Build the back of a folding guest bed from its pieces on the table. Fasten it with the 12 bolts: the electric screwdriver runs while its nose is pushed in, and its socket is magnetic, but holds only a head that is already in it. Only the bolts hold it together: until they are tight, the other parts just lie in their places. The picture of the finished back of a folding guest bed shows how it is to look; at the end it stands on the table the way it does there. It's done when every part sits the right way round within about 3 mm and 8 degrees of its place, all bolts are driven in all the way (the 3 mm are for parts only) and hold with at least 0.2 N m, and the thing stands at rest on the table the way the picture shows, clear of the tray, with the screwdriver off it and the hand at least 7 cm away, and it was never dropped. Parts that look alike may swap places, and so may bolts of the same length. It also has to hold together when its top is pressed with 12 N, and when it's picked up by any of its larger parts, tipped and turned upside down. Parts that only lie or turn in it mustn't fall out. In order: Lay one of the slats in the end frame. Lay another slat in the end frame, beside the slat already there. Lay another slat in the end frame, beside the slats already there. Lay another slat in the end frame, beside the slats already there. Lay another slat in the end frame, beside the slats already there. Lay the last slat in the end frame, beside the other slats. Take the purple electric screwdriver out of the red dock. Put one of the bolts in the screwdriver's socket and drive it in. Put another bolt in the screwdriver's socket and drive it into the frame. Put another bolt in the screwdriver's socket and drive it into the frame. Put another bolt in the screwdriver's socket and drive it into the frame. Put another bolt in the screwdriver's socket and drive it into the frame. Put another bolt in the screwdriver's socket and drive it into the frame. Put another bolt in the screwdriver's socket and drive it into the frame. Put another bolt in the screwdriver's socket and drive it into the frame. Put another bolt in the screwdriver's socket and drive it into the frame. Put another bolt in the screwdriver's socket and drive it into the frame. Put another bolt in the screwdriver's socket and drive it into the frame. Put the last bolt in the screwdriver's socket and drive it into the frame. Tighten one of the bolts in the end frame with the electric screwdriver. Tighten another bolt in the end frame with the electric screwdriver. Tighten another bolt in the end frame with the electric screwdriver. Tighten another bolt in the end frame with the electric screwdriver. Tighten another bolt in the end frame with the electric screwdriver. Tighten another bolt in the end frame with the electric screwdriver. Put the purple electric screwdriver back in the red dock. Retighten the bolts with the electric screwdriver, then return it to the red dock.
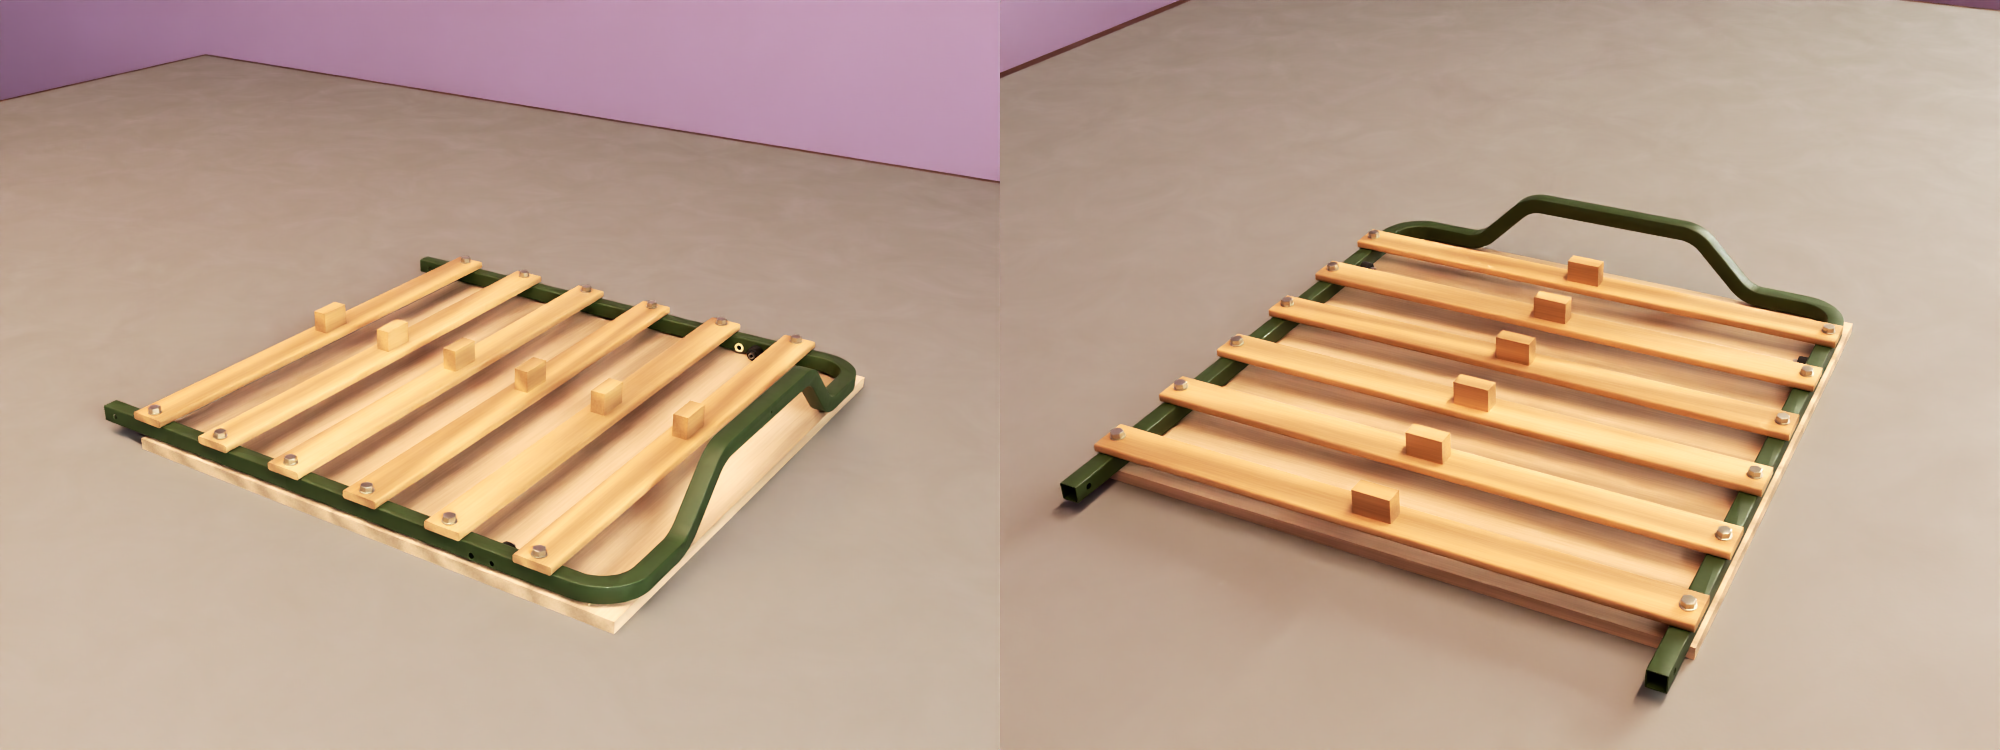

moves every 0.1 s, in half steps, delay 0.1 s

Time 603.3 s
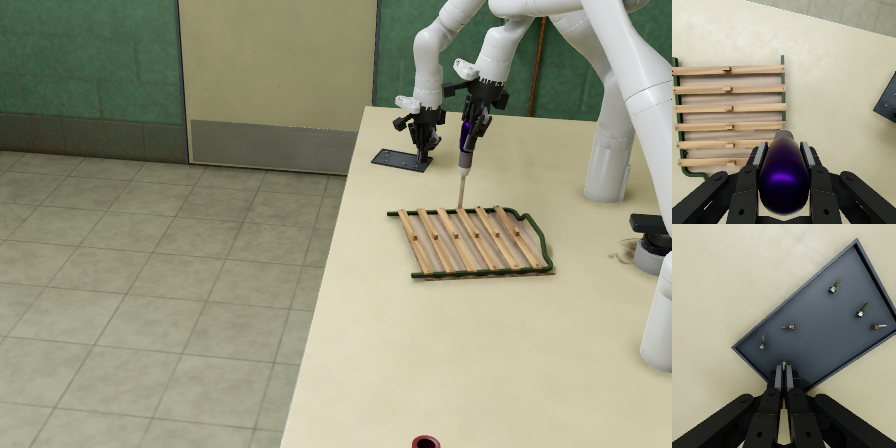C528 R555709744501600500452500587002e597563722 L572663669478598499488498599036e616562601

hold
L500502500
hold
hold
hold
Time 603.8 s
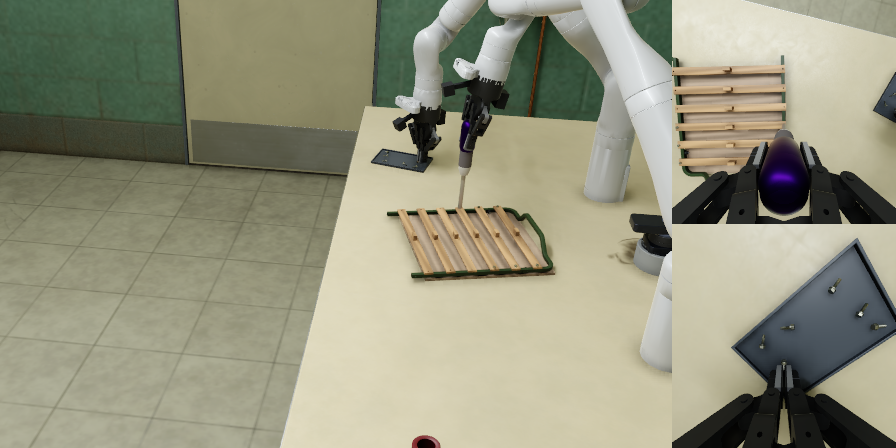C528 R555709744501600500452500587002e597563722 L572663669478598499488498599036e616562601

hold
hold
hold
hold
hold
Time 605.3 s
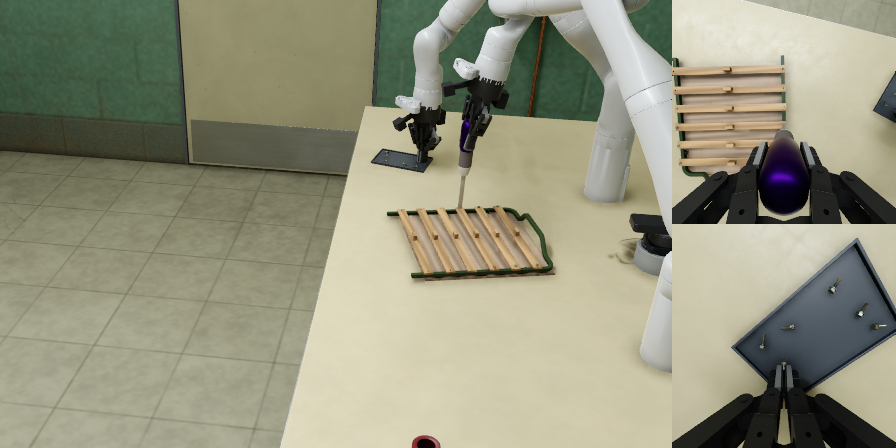C528 R555709744501600500452501588002e597563722 L572663669478598499488498599036e616562601

R497452492496496502500 L501502494504500502500
R502448486492492505500 L502502486508500501500
R506460479489488507500 L501500474516500502500e496462444
R511476471485486510500 L502502464522500502500
R513486468481484510500e534484535 L504502459525500503500
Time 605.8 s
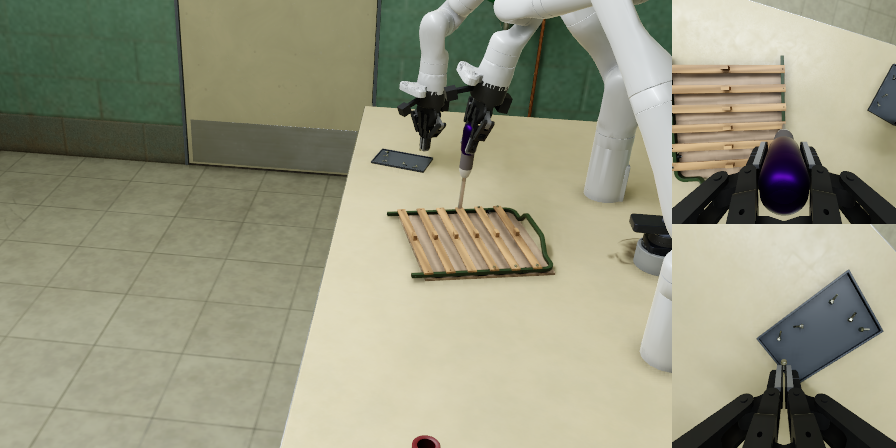C528 R556698739497600494445504584002e605557723 L572663665476597509488488599036e617557594

R509486469481484512500 L506504461523500504500
R510490467481484512500 L506504463520500502500
R510490467481482512500 L506506463522500502500
R510490467481482512500 L506508465518500500500
R512492466479482512500 L505510467514500500500
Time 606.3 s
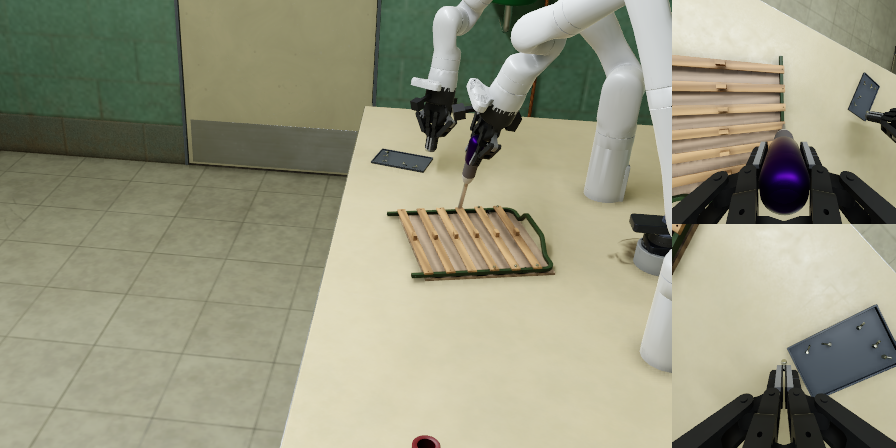C528 R559695730489597477432510573002e614553732 L574665654473590533489462592036e621545574

R512492462477480515500 L503508474512500499500
R513492456475478515500 L502506480510500499500
R515490452473476515500 L503498490
R515488454474474517500 L501490494
R515488454474474517500 L499480492500500500500
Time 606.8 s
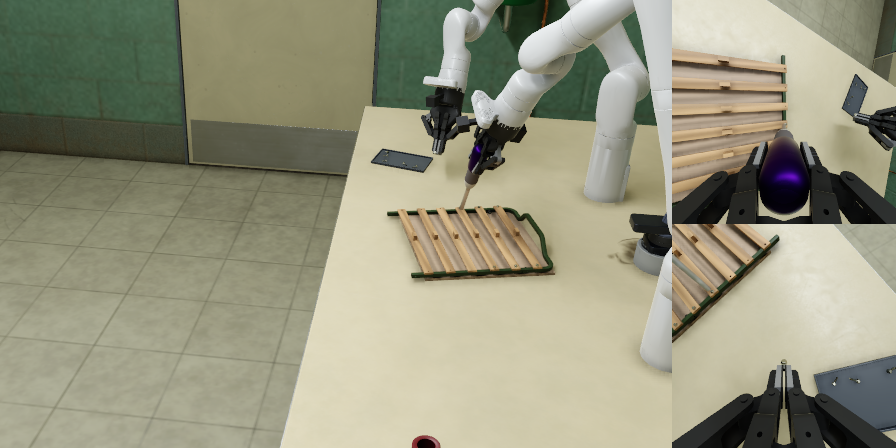C528 R562692718484588455417513555002e621555746 L575666648473587541489455589036e621542566

R515488454474476517500 L501468490
R517488454473476515500 L499458494502500500500
R517488454473476515500 L498448504
R517488454473474515500 L492438523500500498500
R515490454473474515500 L485430546497500494500
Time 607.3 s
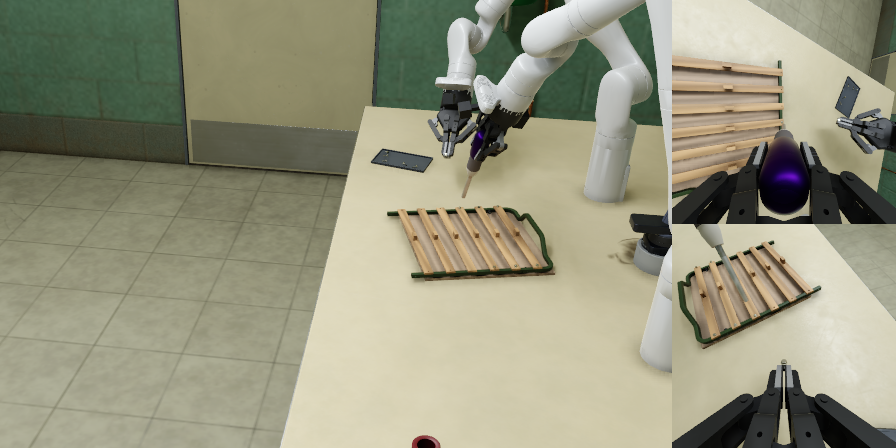C528 R566688706484574435406510534002e626564763 L575658647473587541489454588036e624540560

R513490456475478515500 L483432562493502493500
R514490462477480515500 L483434570493502493500
R511490471483484510500 L487438570493502493500
R506494479489488507500 L485442564495502494500
R505496487492494503500 L488462554495502494500
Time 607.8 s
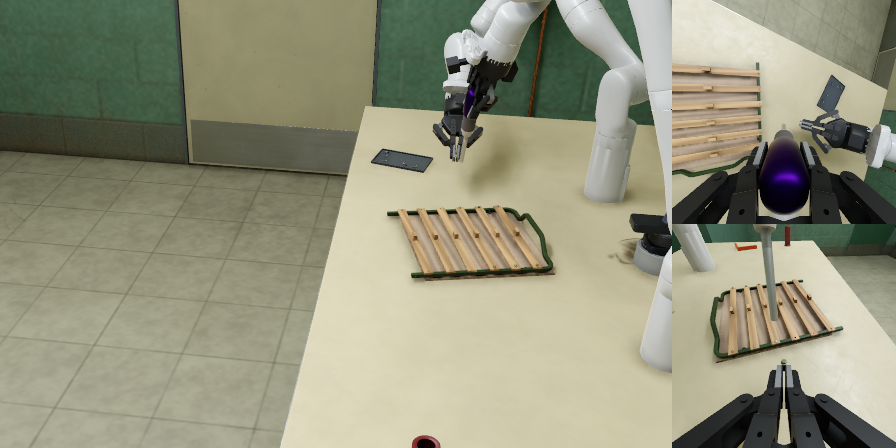C528 R570685695491557418401502512002e625576775 L570639664479591536487461591036e620543567

R503498494496498500500 L493484543498500496500
R500500500 L497504530
L498514518
L499512510
hold
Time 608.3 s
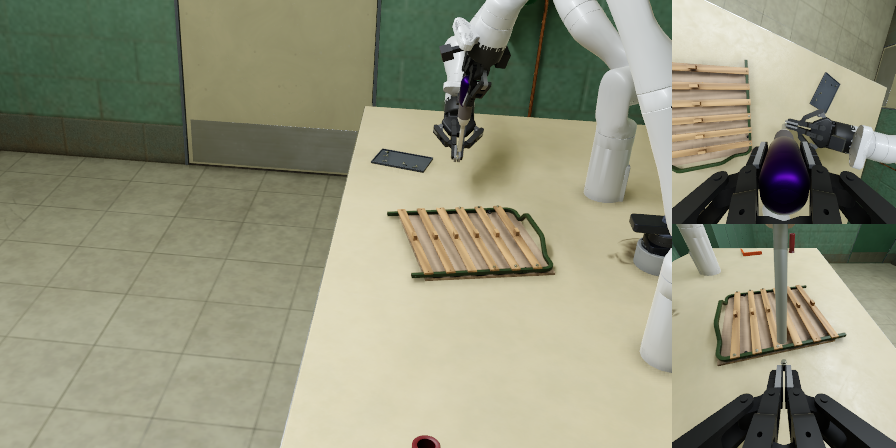C528 R571684694492555417401501510002e624578777 L569638673481592535487463592036e615548576

L500498500
hold
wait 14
L500498500502500500500
hold
hold
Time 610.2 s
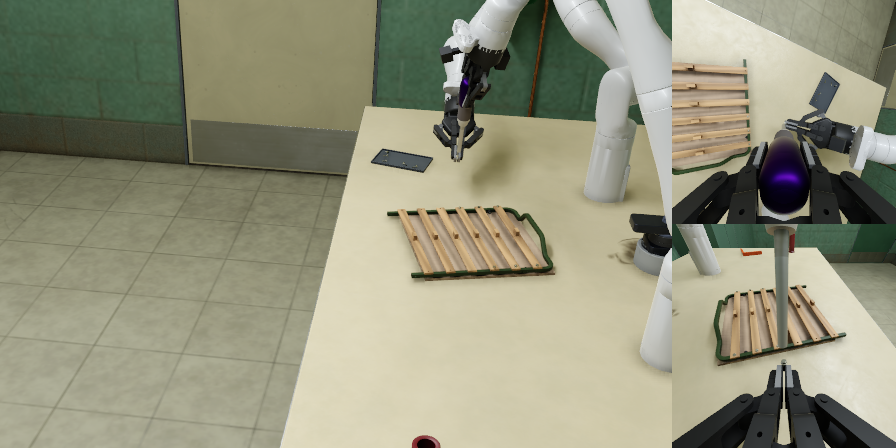C528 R571685694492555417401501510002e624578777 L569638673481592535487462592036e615548576

hold
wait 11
L500504504
L501516510
L501520510
R500498500 L501512506
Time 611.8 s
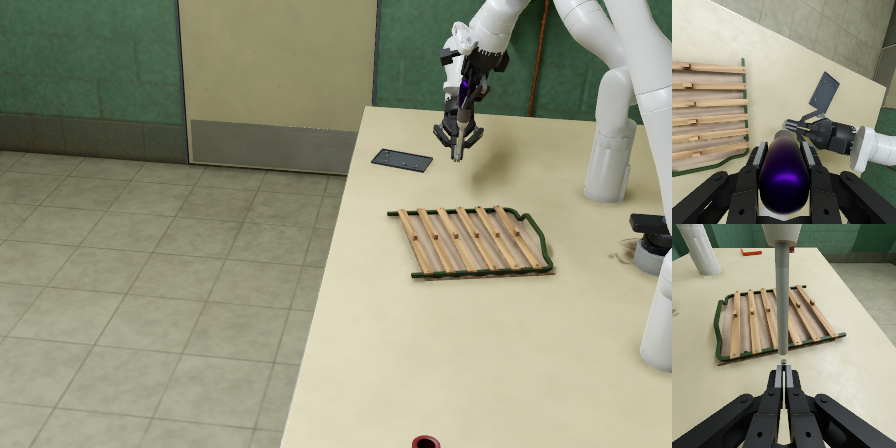C528 R571685694492555417401501510002e624578777 L569640674481592535487462592036e614548577

L498500504
L500500504
L500502502
L500502502
L500500502
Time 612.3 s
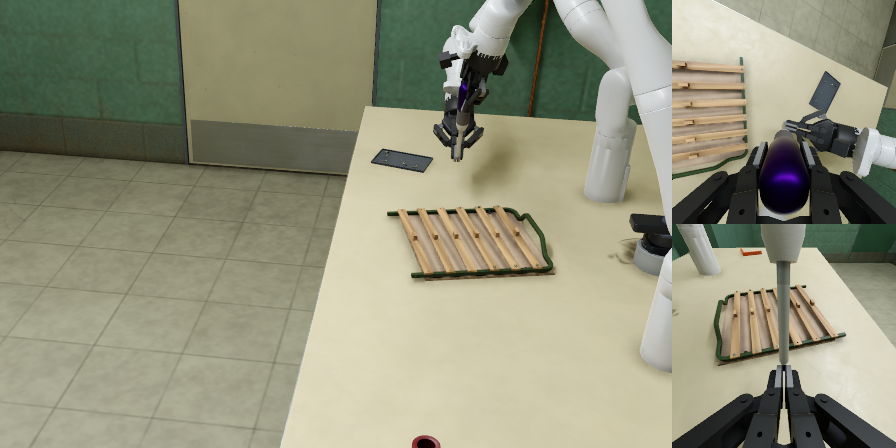C528 R571684694492555417401501510002e624578777 L569642675481592536487462591036e614549578

L500500504
L498500504
L498500502
L496502498
L498502496
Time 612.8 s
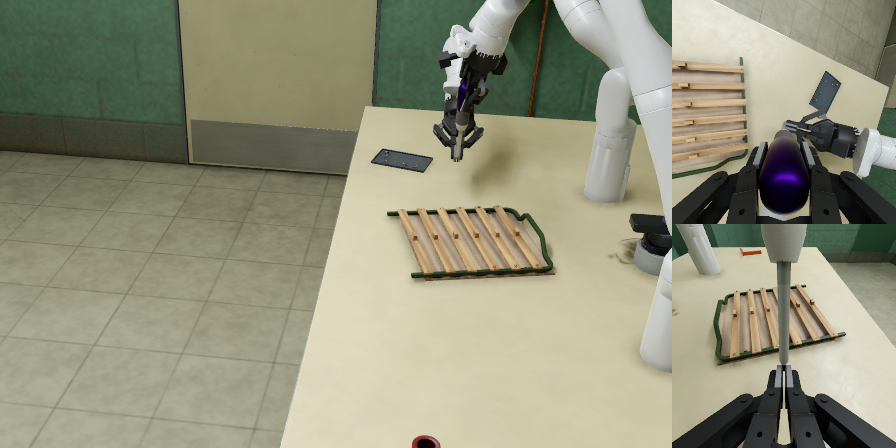C528 R571685694492555417401501510002e624578777 L569642676482592535487462592036e613550579

L500502496
hold
L502502500
L502502500
L504502502
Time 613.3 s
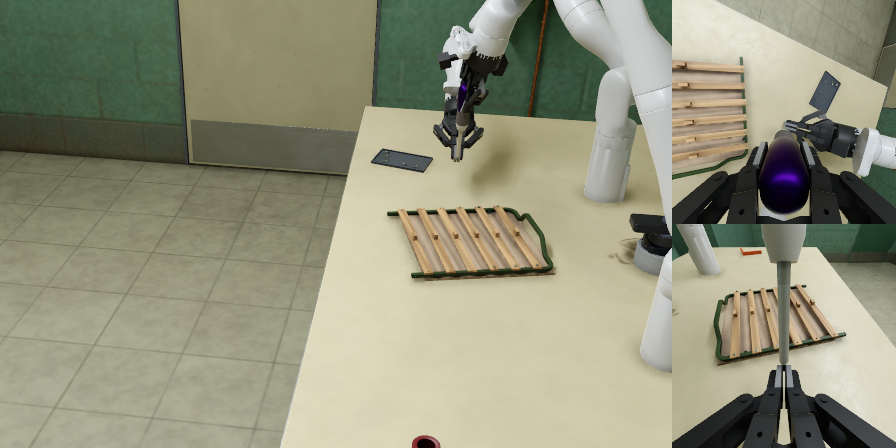C528 R571685694492555417401501510002e624578777 L569642675482592536487462591036e613549578

L502500504
hold
L498500504
hold
L498502500
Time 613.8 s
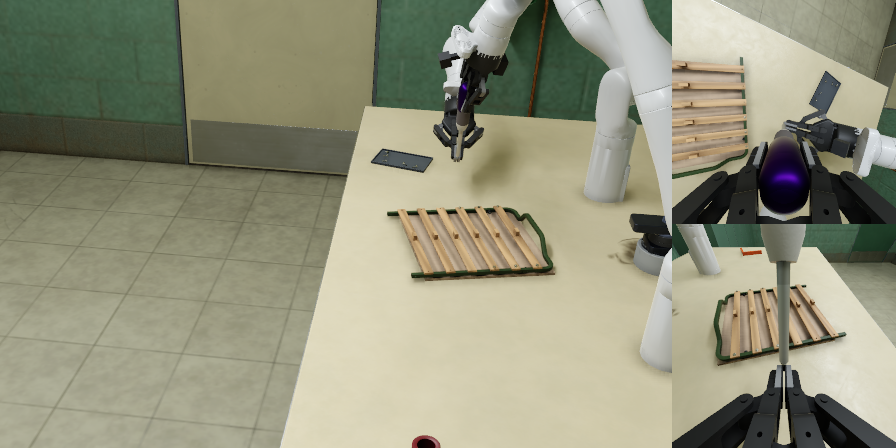C528 R571685694492555417401501510002e624578777 L569642676481592535487462592036e614549579

hold
hold
hold
hold
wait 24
L500502502500508504500
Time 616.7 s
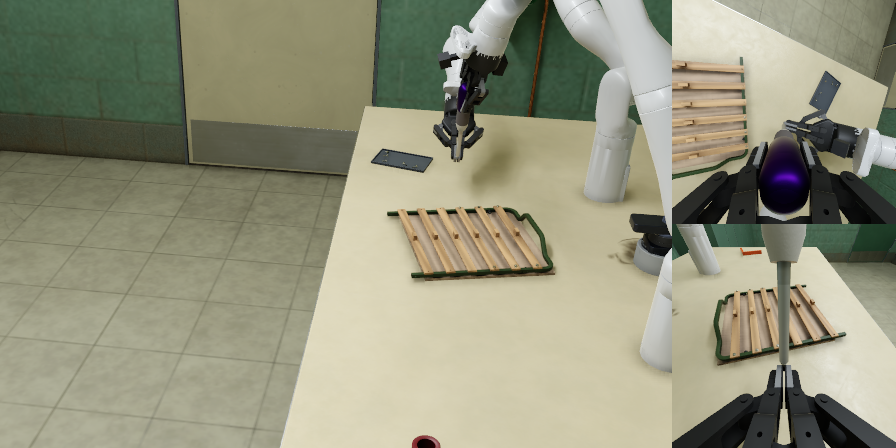C528 R571685694492555417401501510002e624578777 L569642675482592535487462592036e613549578

L500502502501520510500e491498487
L500502500501530512500
L500500500501532512500
L500502500501532512500
L502500500502532514500
